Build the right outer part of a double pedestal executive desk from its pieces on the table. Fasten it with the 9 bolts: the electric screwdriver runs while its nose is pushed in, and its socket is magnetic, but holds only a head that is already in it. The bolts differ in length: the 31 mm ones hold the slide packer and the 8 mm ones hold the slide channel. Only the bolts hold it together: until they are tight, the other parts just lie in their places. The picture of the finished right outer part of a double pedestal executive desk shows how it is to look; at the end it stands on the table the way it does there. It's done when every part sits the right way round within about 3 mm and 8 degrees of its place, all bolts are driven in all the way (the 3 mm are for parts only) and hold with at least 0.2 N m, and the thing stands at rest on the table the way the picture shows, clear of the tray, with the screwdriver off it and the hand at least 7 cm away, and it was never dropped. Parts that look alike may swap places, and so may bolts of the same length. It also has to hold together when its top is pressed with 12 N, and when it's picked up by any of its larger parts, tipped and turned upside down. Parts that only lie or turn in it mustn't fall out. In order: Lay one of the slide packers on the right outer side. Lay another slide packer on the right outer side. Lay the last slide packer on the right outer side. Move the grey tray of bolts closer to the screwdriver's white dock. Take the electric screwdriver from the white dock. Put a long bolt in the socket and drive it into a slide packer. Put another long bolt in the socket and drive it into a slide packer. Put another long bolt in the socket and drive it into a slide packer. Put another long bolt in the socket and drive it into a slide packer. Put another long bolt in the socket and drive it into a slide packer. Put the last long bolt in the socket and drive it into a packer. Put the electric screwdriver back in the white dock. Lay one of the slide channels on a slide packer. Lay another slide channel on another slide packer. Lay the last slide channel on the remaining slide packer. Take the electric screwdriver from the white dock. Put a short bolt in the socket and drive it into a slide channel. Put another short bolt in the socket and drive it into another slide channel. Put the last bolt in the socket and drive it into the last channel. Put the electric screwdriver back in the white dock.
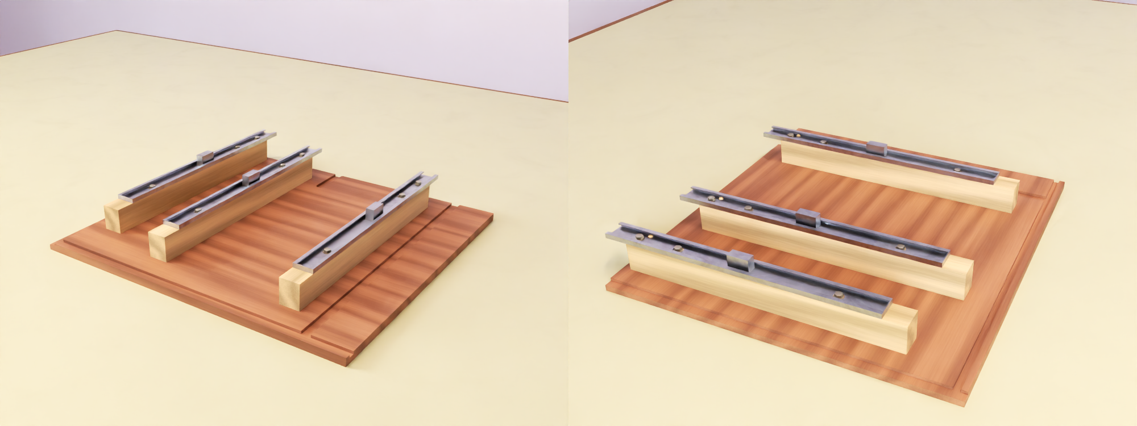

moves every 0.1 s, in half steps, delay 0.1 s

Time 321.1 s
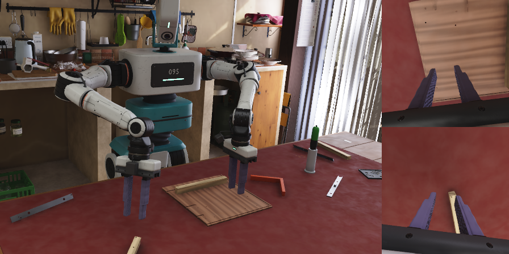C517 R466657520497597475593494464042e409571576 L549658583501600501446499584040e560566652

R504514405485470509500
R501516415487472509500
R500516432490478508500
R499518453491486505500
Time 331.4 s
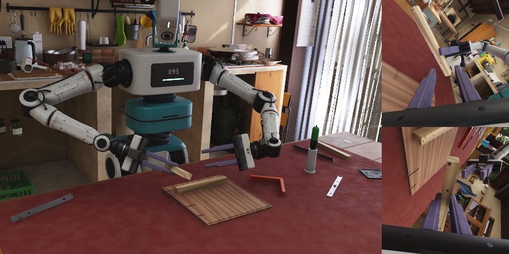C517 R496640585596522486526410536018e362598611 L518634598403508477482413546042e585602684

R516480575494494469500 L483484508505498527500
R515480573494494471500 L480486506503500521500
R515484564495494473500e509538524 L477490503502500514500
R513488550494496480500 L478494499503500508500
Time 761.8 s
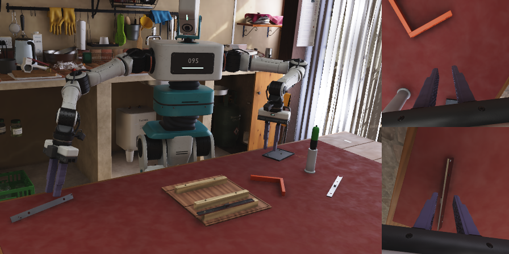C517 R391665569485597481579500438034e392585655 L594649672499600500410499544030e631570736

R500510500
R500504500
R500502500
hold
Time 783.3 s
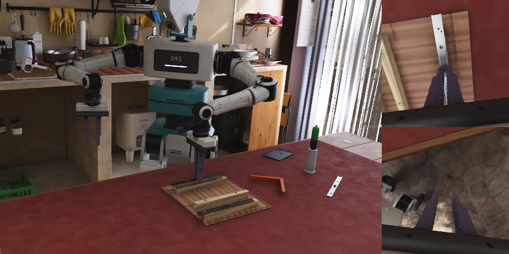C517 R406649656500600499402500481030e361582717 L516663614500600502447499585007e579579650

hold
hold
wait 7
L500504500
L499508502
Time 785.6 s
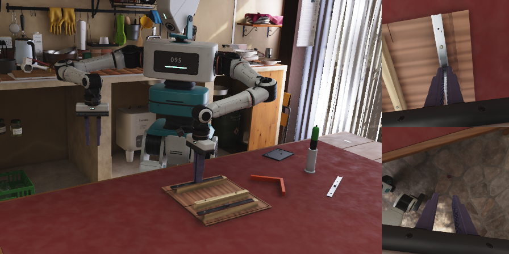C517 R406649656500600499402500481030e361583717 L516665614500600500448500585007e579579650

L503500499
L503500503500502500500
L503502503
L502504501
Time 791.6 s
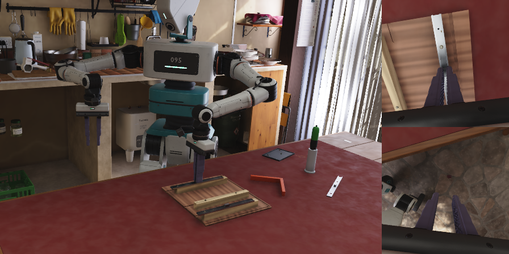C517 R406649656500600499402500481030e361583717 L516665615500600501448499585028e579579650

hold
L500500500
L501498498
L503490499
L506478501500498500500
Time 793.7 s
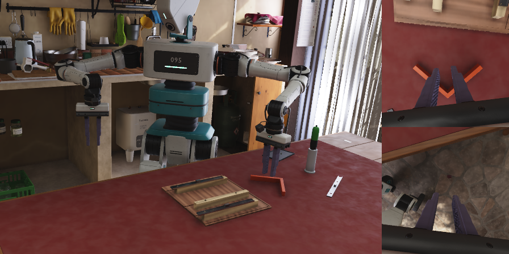C517 R406649656500600499402500481030e361583717 L592660628499600500427499569026e623570692

L602500518501490498500
L602504518500488500500
L603504516500490500500
L603502514500490500500
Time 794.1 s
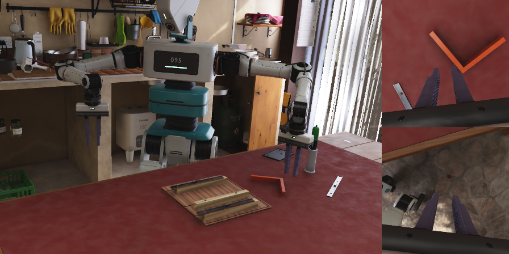C517 R406649656500600499402500481030e361583717 L615660632499600501422499563026e626568701

L605502515498490499500
L604500517499490497500
L605500519501488498500
L602504518500490500500
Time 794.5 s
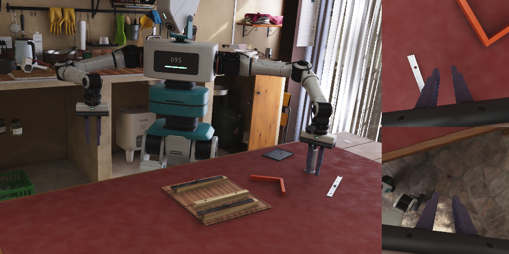C517 R406649656500600499402500481030e361583717 L638660636499600501417499556026e627567704

L592510515498492499500
L580514512499492497500
L562520508501492498500
L542524504
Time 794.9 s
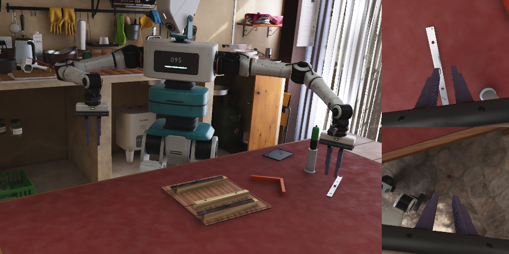C517 R406649656500600499402500481030e361583717 L655663639499600501414498550026e626569701

L523526502499498497500
L508524501
L502516501
L500510500
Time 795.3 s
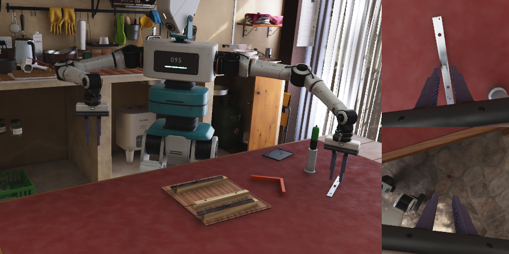C517 R406649656500600499402500481030e361583717 L658668639499600500413499550026e625571698

hold
hold
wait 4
L500502500
L500510500
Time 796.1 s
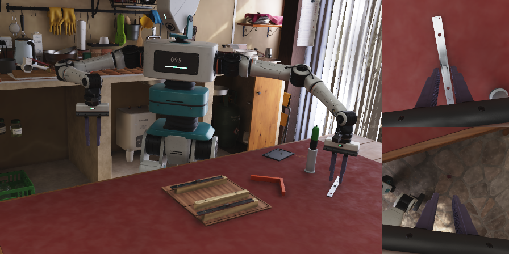C517 R406649656500600499402500481030e361583717 L658669639500600500413500550026e625571698

L503514499
L503514499
L503512499
L500508500
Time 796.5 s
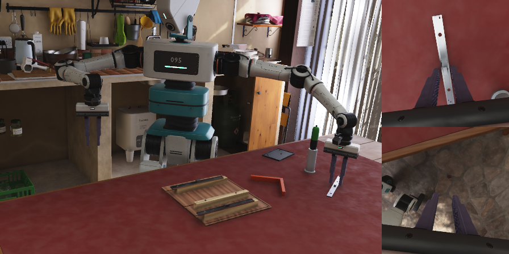C517 R406649656500600499402500481030e361583717 L659672639500600500413499550026e624572697

L500506500
L500506500
L500504500
hold
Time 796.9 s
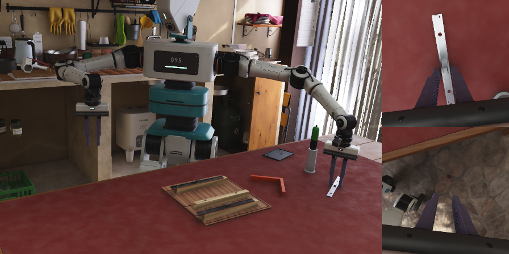C517 R406649656500600499402500481030e361583717 L659673639500600500413499550026e624573696

L502500501500500500474
hold
hold
hold
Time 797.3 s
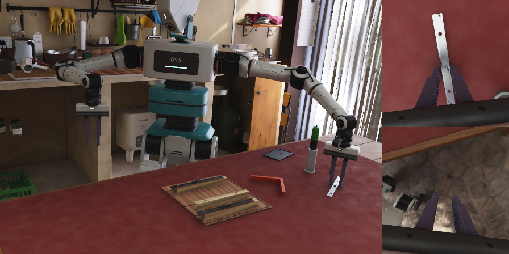C517 R406649656500600499402500481030e361583717 L659673639500600500413499550024e624573696

hold
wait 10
L500498500
L500488500
L500474500
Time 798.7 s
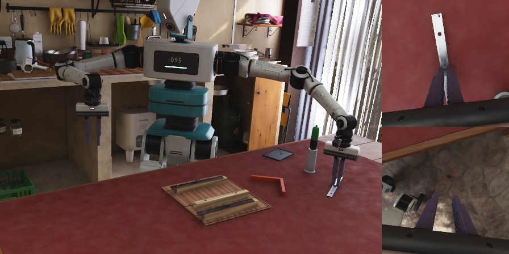C517 R406649656500600499402500481030e361583717 L659673639500600500413499550007e624572697

L496458498500498500500
L491450496502494501500
L482450492502488501500
L471456487500482500500
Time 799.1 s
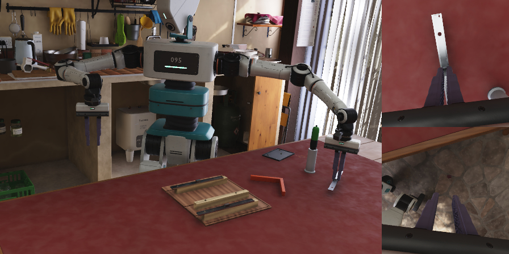C517 R406649656500600499402500481030e361583717 L657663638500600501412499547007e626569700

L456472480500476500500
L447488476499468502500
L441496475501466503500
L439498475501464503500
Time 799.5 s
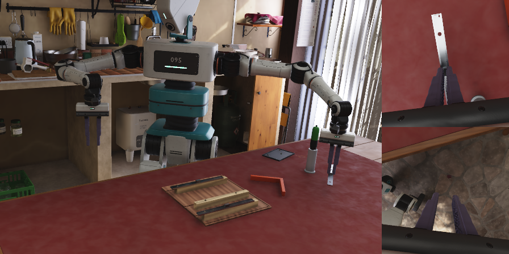C517 R406649656500600499402500481030e361583717 L648658634499600500404499527007e626568701

L438500476502464501500
L437500478500464500500
L438500476500464500500
L439498475499464502500
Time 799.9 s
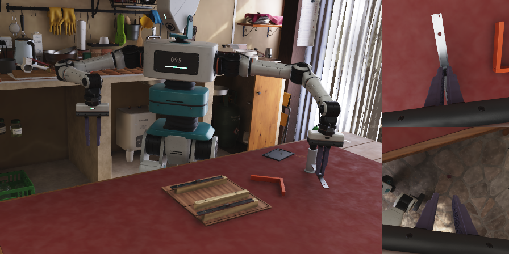C517 R406649656500600499402500481030e361583717 L634658628499600500400499500007e625569699

L441498475501464503500
L440500477502464501500
L440500477500464500500
L436500476500464500500
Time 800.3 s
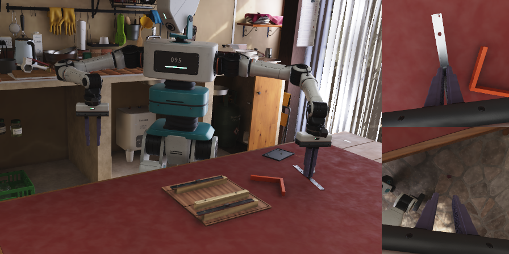C517 R406649656500600499402500481030e361583717 L621658623499600500404499473007e624571694

L439498475502464501500
L442498474502464501500
L444498474500464500500
L444500473500464500500e484502467
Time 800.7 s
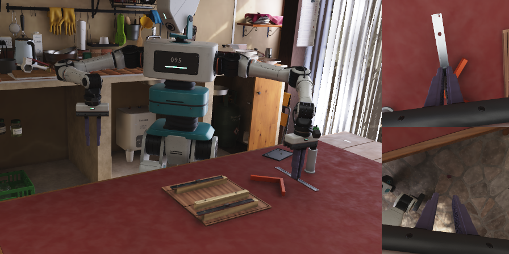C517 R406649656500600499402500481030e361583717 L607658617499600500415499447007e621573688

L443500472500462500500
L441498471500462500500
L439498475500464500500
L440498477500464500500
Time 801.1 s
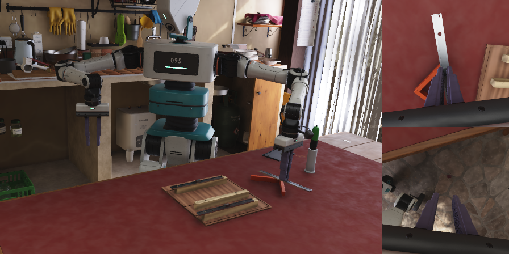C517 R406649656500600499402500481030e361583717 L594658610499600500433499426007e616574680

L440498477500464500500
L438500476500464500500
L439500475502464501500
L441500475502464501500
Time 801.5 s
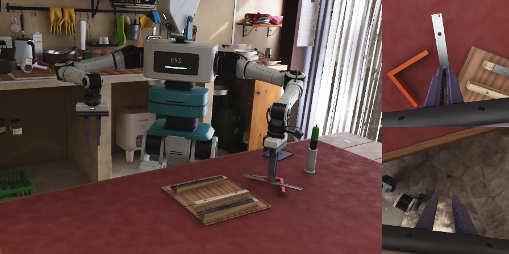C517 R406649656500600499402500481030e361583717 L581658605499600499456499410007e610576672

L443500476500464500500
L444500474500464500500
L442500474500464500500
L442500474500464500500
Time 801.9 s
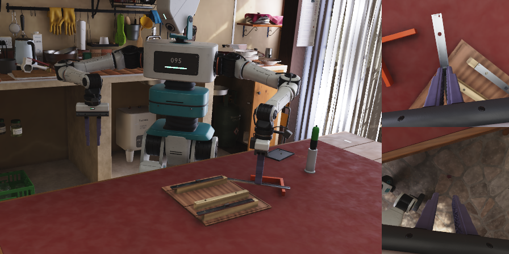C517 R406649656500600499402500481030e361583717 L568658599499600500483500401007e602577664

L442498474500464500500
L440498473500464500500
L440498473498464499500
L441500475498464499500
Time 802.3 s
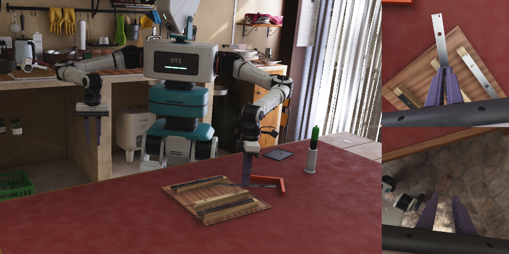C517 R406649656500600499402500481030e361583717 L555657593499600499511500401007e592579656

L441498475499464502500
L441498475499466502500
L445502477500468500500
L451506478500470500500
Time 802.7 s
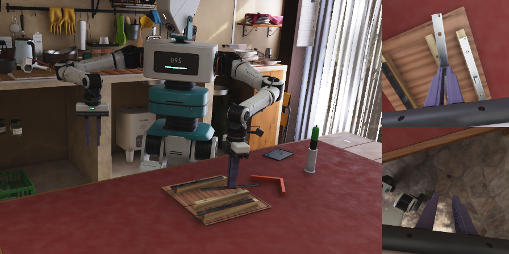C517 R406649656500600499402500481030e361583717 L542657588499600499537499407007e581580651

L462510483500476500500
L472514489500484500500
L485516495
L494516499498498499500
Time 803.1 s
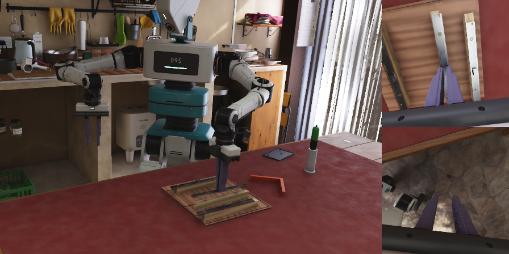C517 R406649656500600499402500481030e361583717 L534660585499600499552500414007e574581648

L500514500
L500510500
L499508502
L499506502
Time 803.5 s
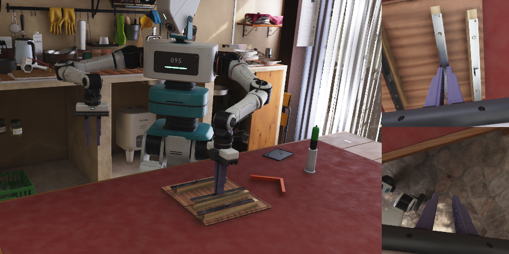C517 R406649656500600499402500481030e361583717 L534663584500600499552499415007e573582648

hold
hold
hold
L500500500502500501500
hold
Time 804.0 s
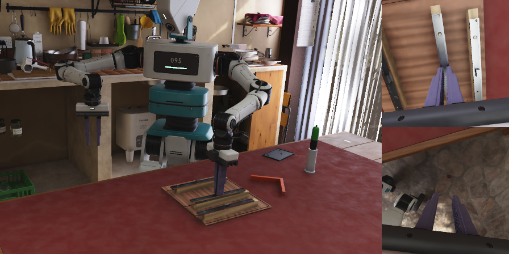C517 R406649656500600499402500481030e361583717 L534663585500600499552499414007e573583648

hold
hold
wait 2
L500502500
L500504500
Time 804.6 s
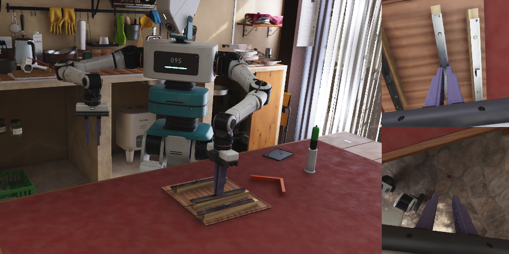C517 R406649656500600499402500481030e361583717 L534663585500600499552500415007e573583648

L500504500
L500504500
L500504500
L500504500
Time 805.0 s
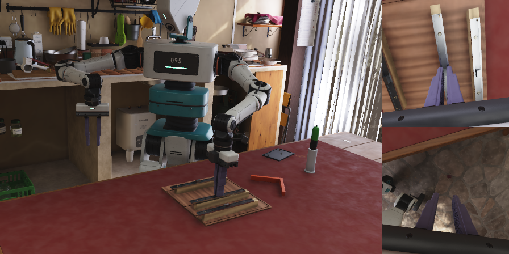C517 R406649656500600499402500481030e361583717 L534664585500600499552500414007e573583648

L498506499
L497506497499498502500
L501502498
L503500499
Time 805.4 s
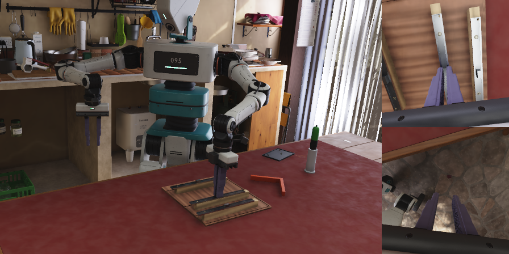C517 R406649656500600499402500481030e361583717 L534665584499600499552500415007e572584648

L502500501
L499502502498502499500
L500502500
L503502497500498500500
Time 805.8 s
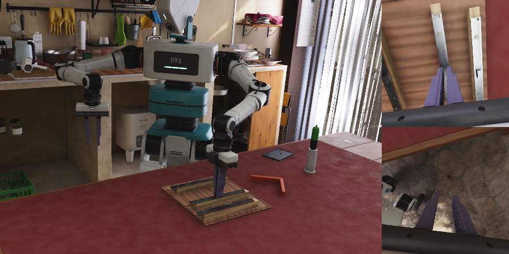C517 R406649656500600499402500481030e361583717 L534665585500600499552499415007e572583648

L503500499
L504500502499502502500
L504502502
L503506499500500500500
